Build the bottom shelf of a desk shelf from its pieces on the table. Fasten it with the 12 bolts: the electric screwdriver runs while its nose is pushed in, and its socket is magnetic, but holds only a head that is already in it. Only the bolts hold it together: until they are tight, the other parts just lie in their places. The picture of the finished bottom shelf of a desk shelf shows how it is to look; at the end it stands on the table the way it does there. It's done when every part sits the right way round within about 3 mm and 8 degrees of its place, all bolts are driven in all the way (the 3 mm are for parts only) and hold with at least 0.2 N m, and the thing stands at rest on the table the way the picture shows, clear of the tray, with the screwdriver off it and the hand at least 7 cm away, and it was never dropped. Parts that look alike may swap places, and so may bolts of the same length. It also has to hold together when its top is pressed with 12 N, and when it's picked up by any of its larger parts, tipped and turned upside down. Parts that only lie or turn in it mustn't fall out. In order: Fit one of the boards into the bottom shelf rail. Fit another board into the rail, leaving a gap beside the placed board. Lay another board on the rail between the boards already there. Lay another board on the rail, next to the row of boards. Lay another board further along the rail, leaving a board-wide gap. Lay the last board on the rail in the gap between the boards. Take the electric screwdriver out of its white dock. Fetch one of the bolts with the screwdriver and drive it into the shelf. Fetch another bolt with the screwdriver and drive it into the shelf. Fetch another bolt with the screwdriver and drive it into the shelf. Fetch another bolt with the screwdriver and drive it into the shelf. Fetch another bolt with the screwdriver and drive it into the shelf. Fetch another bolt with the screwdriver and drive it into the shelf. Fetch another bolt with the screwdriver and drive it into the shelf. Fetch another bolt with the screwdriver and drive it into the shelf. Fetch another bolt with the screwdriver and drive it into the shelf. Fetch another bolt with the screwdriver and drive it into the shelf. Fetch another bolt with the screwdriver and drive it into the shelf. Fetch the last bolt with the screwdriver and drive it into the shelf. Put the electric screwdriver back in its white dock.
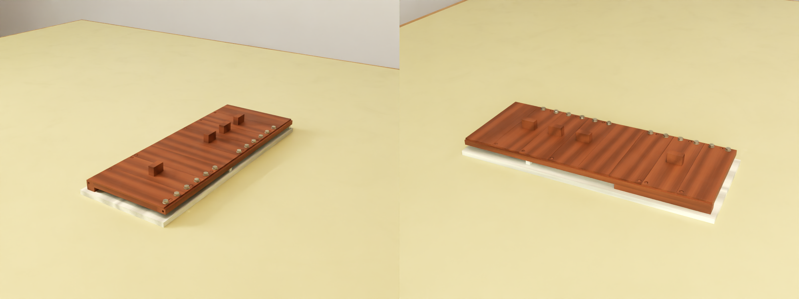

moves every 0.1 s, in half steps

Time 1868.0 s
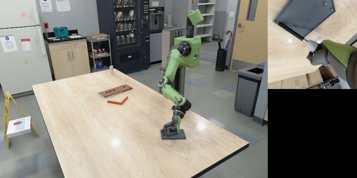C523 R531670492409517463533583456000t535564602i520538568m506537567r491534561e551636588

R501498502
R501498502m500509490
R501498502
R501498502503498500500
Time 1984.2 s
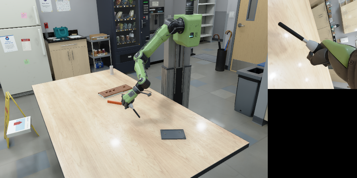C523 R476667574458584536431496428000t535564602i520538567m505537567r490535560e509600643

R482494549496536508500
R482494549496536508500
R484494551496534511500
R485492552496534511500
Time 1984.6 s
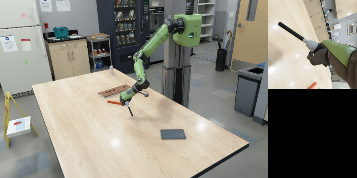C523 R473667583463583542417490446000t535564602i520538567m505537567r490535560e508599645

R486490551494532512500
R487488548494532515500
R488488550494532515500
R490488549494532515500
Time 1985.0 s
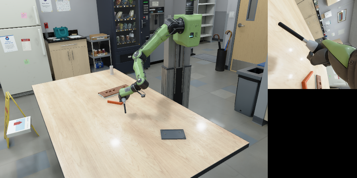C523 R470665594465581547408479468000t535564602i520538567m505537567r490535560e507598647

R491488540495526514500
R493490531496520511500
R496492518498510507500i501507492
hold
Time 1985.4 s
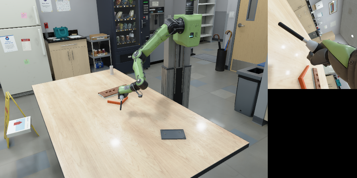C523 R468663602466579551406469485000t535564602i520538567m505537567r490535560e507598648

Rr499510493
hold
R503500498497502500500
hold
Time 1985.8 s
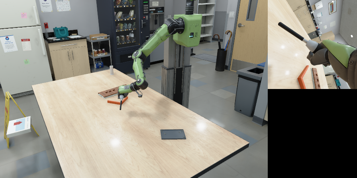C523 R468663602466579551406469485000t535564602i520538568m505537567r490535561e506598648

Ri501507491
R502498499 B500500503
R507496492499496498500 B500500512
R517492479496494495500r499509492 B500500526
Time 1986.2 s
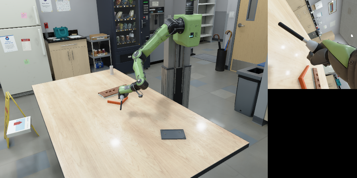C523 R469662600465579550406469484000t535564602i520538568m505537567r490535561e507598647

R529488465497492492500 B500500541
R537486456497490490500 B500500553
R539486459497488490500i501506491 B500500562
R535488467497488492500 B500500569
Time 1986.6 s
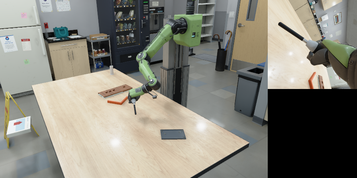C523 R491660575460582541410474465000t535564602i520538568m505537567r490535561e516599631

R530490477497490492500 B500500575
R525492483498494494500 B500500577
R520494490499496496500 B500500577
B500500574
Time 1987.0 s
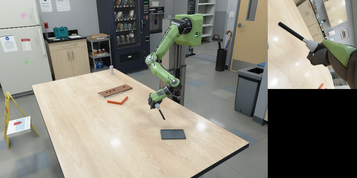C523 R526659550454584528422477441000t535564602i520538568m505537567r490535561e533599612

R498500501 B500500568
R489502506498504501500 B500500561
R479504509498506504500 B500500551
R469506512498508504500 B500500539
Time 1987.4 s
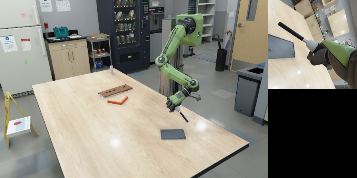C523 R549659539449584521432476430000t535564602i520538567m505537567r490535561e548599601

R460510514498510507500i500506490 B500500525
R451512515498512507500 B500500511
R449512516496512508500
R455510514498510507500
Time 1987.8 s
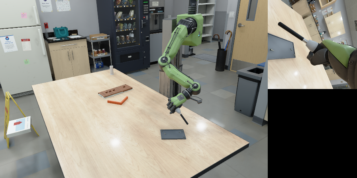C523 R548662539444581520432471432000t535564602i520538567m505537567r490535560e550598599

R472506509498506504500
R488502504
hold
hold
